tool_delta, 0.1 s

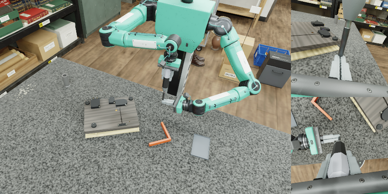R 158 695 882, -1 100 -1, -95 -1 32, 32. L 165 874 875, -89 22 40, 41 0 91, 1. Base. Camera 1751, 4 69 72, 100 -6 0

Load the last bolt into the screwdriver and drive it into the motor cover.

R500500499501500500490 L500500500500500500499 B500500500
